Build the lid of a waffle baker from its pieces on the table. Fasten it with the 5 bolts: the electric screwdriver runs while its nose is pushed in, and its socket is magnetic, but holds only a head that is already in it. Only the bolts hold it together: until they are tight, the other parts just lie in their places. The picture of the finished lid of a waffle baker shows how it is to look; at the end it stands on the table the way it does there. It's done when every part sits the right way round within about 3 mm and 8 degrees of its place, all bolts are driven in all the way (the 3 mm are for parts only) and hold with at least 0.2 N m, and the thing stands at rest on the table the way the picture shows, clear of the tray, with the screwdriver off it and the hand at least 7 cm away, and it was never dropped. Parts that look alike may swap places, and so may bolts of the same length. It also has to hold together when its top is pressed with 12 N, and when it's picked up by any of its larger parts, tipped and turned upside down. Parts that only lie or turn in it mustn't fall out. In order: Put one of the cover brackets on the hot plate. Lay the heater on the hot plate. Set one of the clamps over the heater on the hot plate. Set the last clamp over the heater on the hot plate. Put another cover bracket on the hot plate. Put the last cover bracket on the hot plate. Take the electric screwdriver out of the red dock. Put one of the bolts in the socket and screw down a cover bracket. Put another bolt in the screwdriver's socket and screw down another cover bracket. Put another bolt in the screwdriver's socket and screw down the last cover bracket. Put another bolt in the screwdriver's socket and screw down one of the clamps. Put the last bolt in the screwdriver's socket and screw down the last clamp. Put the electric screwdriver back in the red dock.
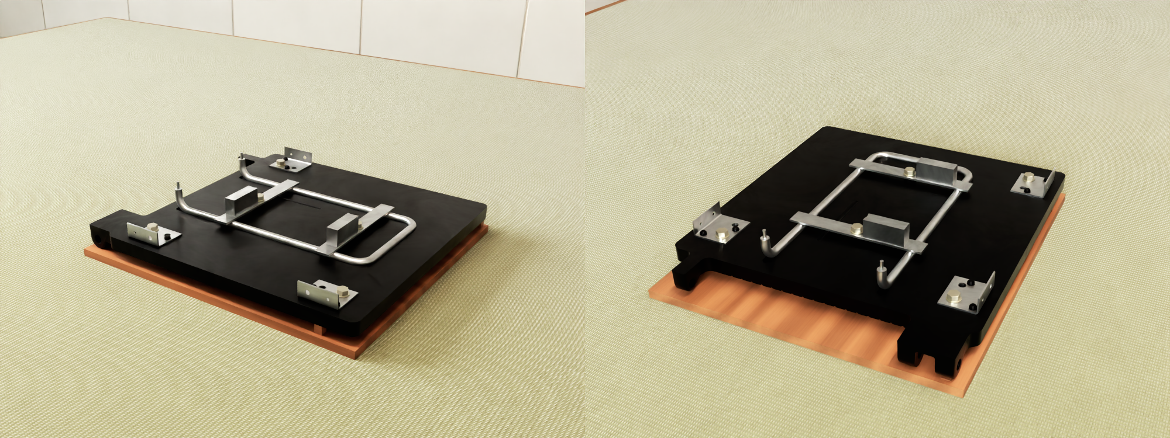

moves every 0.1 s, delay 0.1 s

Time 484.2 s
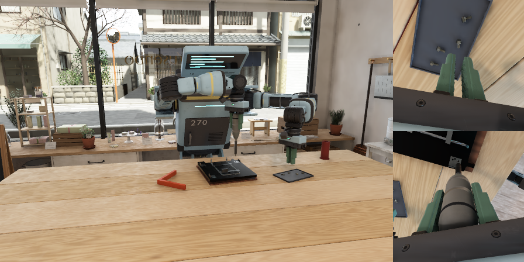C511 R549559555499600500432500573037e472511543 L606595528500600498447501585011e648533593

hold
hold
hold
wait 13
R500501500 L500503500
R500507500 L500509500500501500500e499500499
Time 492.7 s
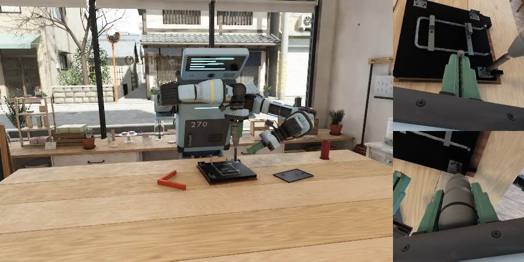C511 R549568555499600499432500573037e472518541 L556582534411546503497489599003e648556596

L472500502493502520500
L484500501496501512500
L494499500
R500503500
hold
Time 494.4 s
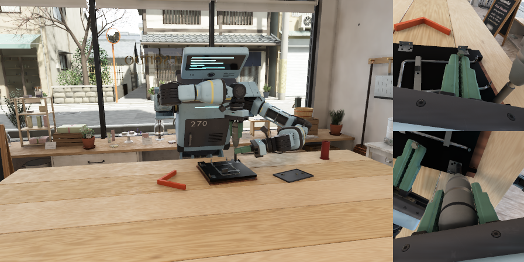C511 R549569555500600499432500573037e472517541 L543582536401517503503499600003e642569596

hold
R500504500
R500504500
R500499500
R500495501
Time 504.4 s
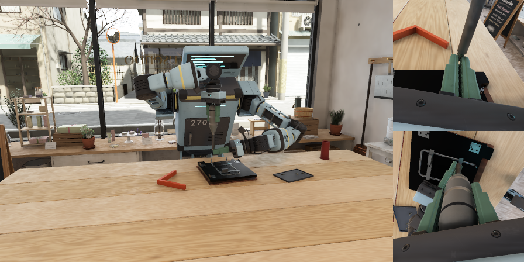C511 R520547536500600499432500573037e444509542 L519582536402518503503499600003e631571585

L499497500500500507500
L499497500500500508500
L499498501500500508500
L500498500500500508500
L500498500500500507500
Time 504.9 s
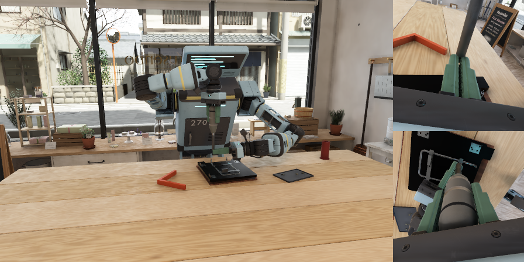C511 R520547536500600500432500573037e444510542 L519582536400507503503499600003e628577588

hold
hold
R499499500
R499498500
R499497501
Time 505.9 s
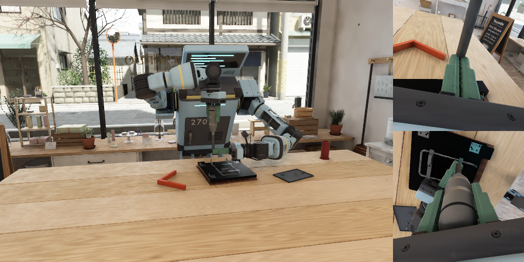C511 R520547536500600499432501573037e444508542 L518582536400501503503499600002e627580590

hold
hold
hold
hold
hold
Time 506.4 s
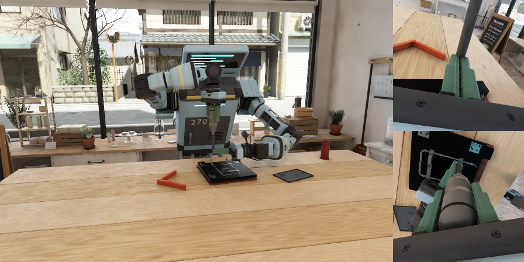C511 R520547536500600499432500573037e444508542 L519582536400501503503499600002e627580590

hold
hold
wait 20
L500501500500500500514
L500501500500500500512
hold
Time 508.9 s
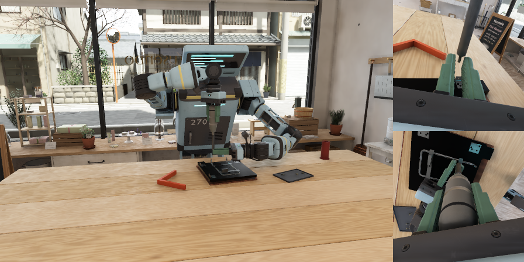C511 R520547536500600499432500573037e444508542 L519582536400501503503499600015e627580590

hold
L502499501
L511500501e505503506
R499500502 L521500500499500499500
R493504506 L529501499494500498500e513500513
R486510511 L533501498486501496500
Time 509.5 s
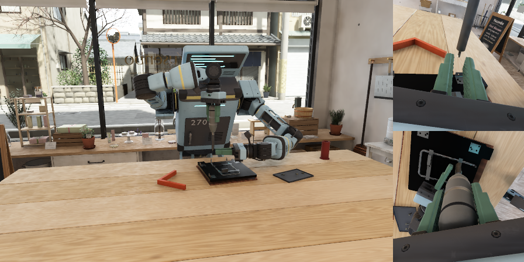C511 R520547536499600500432500573037e444509542 L523582536400502503503500600015e629580592

R478518517 L528502498478502493500
R476521520 L521501498471503491503
R482521515 L519501498469504490500
R491517508 L519501498469505489496
R497509503 L519502497469507489500
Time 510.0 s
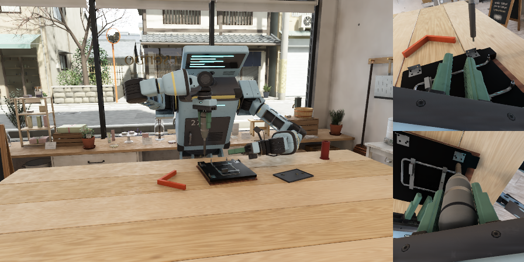C511 R510556544500600499432501573037e433514543 L537583535401516503510541591018e635577596

L518502497469509490500e507490499
Re500496501 L518503498470510490500
L518502499470510490500
L519501499471511490500
L520501498472513489503
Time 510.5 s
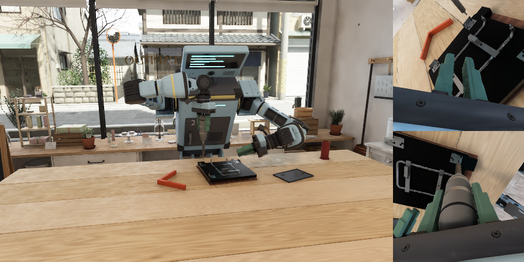C511 R509559545499600499432500573037e432514543 L548584533407536504533580550014e639572597

L519501497472514489500
L518502497472515490494
L519502498473517490500
L520502498474518489500e504490498
L520502498474518489500
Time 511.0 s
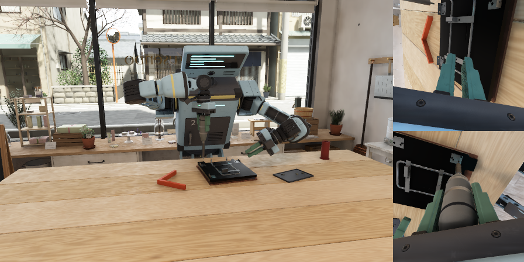C511 R509559545500600500432500573037e432514543 L559585532418556504556582487011e642567596

L519503498475519490500
L519503499476521490500
L519503498477522489500
L520503498478522489500
L520503498479523490500
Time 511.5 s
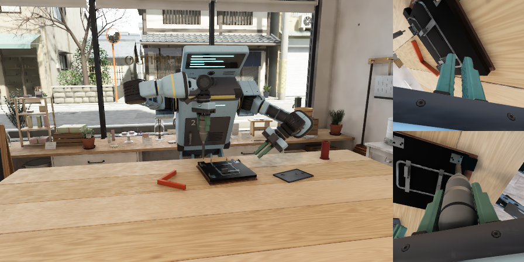C511 R509559545500600500432500573037e432514543 L570587530431573503552552432011e643563595

L520504498480524490500e503491498
L520505497481525489500
L520504497482526489500
R500499500 L519503498483527489500
L519504498484527489500
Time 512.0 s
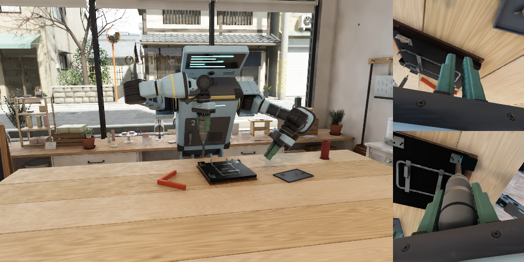C511 R509559545499600500432500573037e432514543 L580589529446584503523518404011e644560594

L520504498485528490500
L520504498486528490500
L520504498487529489500
L520505498488530489500
L521504498490530490500
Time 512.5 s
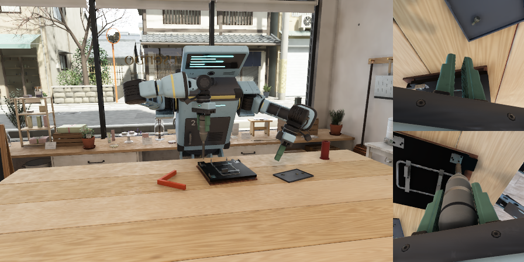C511 R509559545500600500432500573037e432515543 L591591527465594501471490405011e644558594

L521504499491530489500e503491500
L521504499492530489500
L521504498493531489500
L520504498495528490500
L512502499497517494500
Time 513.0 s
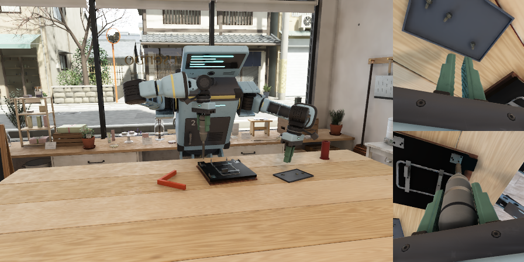C511 R509559545500600500432500573037e432515543 L603593526487599499418489443011e645554594

hold
hold
hold
hold
hold
L504501499500508498500
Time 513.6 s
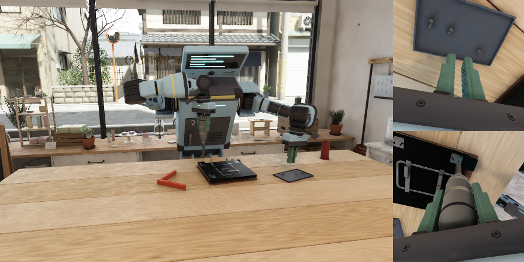C511 R509559545500600500432500573037e432515543 L605593526490599499413491451011e646553594

R500500500 L512503498499520493500
L515503497499523492500
L513502498499519493500
L508501499499511496500
hold
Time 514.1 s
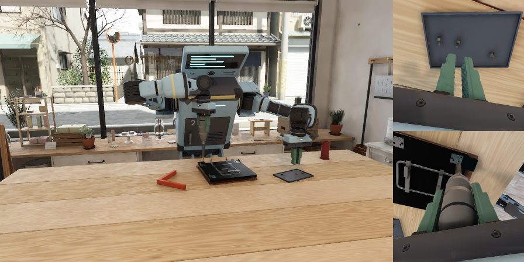C511 R509559545500600500432500573037e432515543 L611595525501600499402500481011e645552593

L501500500500501500500
L500500500
hold
hold
hold
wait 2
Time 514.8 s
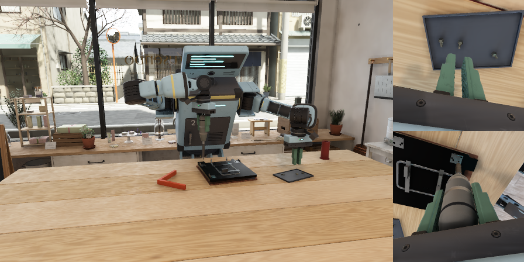C511 R509559545500600500432500573037e432515543 L611595525501600499402500482011e645552593

hold
hold
hold
hold
hold
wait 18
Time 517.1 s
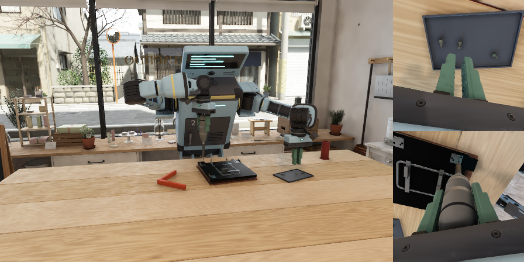C511 R509559545500600500432500573037e432515543 L611595525501600499402500482011e645552593

hold
hold
hold
hold
hold
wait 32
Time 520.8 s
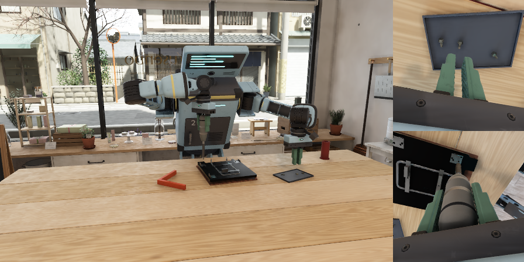C511 R509559545500600500432500573037e432515543 L611595525501600499402500482011e645552593

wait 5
R500500501 L500501500
R500506501 L500508500500499500500
R500511500 L500515500
R500511500 L500518500500498500500
R500509500 L500518500
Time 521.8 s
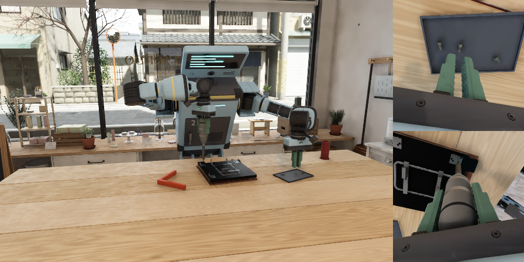C511 R509562545500600499432500573037e432516542 L611599524501600499402501481011e645554593

R500507501 L500514500
R500505501 L500509500
R500504500 L500508500
R500503500 L500507501
R500501500 L500504500
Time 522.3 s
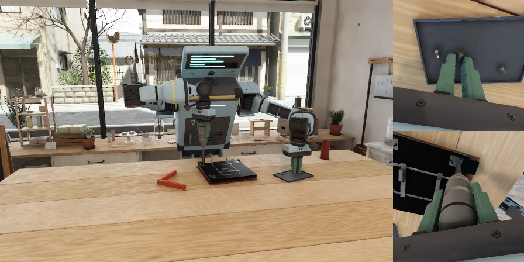C511 R509566545500600499432500573037e432519542 L611606524501600499402500480011e645556594

R500500500
hold
L500500500500500500489
hold
hold
hold
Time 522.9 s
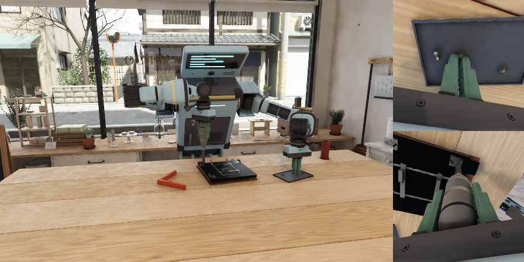C511 R509567545500600500432500573037e432519542 L611606524501600499402500480003e645557594

hold
hold
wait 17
R500501500
R500502501
R500502501
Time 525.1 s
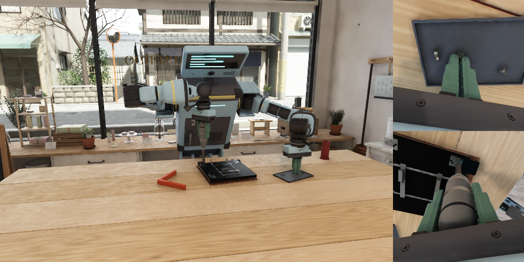C511 R509567545500600500432500573037e432519542 L611606524501600499402500480003e645557594

hold
R500501500
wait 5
R500502500
R500503500
hold
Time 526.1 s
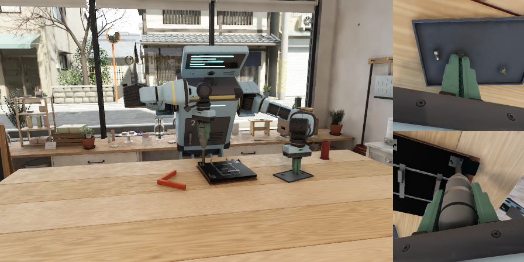C511 R509568545499600499432500573037e432520542 L611606524501600499402500480003e645557594

R500503500
hold
hold
hold
hold
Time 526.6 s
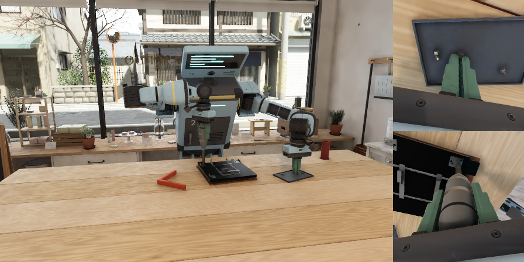C511 R509568545499600499432500573037e432520542 L611606524501600499402500480003e645557594

Re501510498
Le501497500
R500503500 L500496500
L500487500
L498480500500497500500
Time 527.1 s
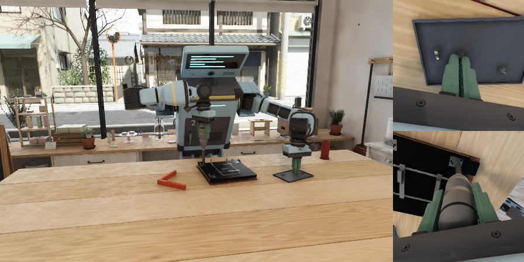C511 R509568545499600499432500573037e432522541 L611605525501600499402500480003e645555594

R500503500 L495473500500491502500
L491475501501484505500
L487484502502476508500
R500503500 L483492502503471509500
L482495502504469510500
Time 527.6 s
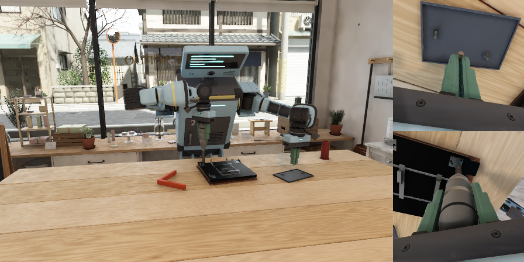C511 R509568545499600499432500573037e432522541 L606594525492600499412493452003e645554593

R500503500 L483495502505469510500
L484495502506469510500e500501501
R500504500 L483495502508470510500
L484494502509470510500
L483494502510470509500
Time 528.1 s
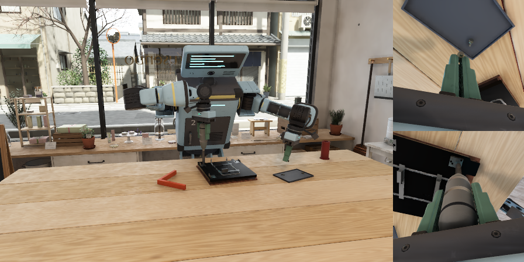C511 R509568545499600499432500573037e432522541 L598591527476597501450488414003e645555594

L483494502510470509500
L483495503512471510500
L484495503513471510500
L483494502514471509500e501502502
R500503500 L483495502515472509500
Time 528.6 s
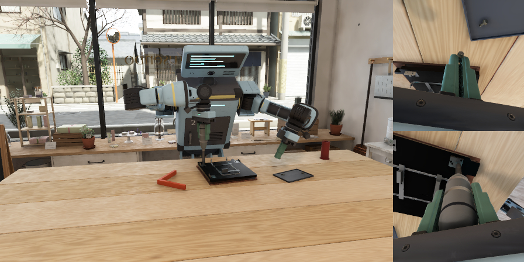C511 R509569545499600499432500573037e432522541 L588588528456590502510507401003e645558595

L484496502516473510500
L484496502517474510500
L484496501518474509500
R500503500 L483497501519475509500
L483497502520476510500
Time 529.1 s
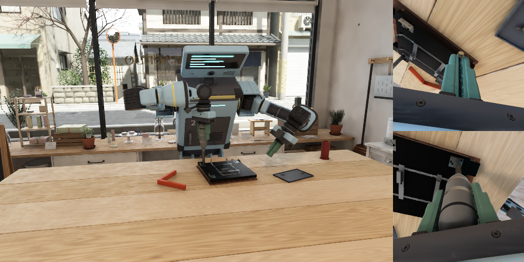C511 R509569545499600499432500573037e432522541 L580586530442581503548538421003e644560596

L484497502520476510500e501503503
R500503501 L484498502521477509500
L484498503522478509500
R500503500 L483498503523479509500
L484498502524479509500
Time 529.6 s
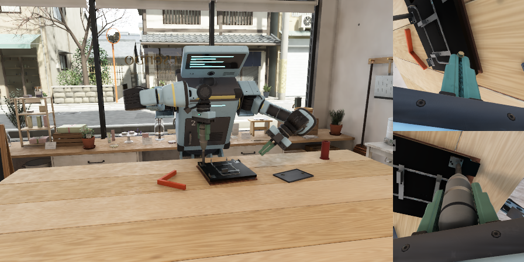C511 R509569545499600499431500573037e432522541 L570584531426567504564572475003e644563597

L484498501525480510500
L484498501526481510500
L485498502526482509500e499503502
R500504500 L485499502526484509500
L484499502527484509500
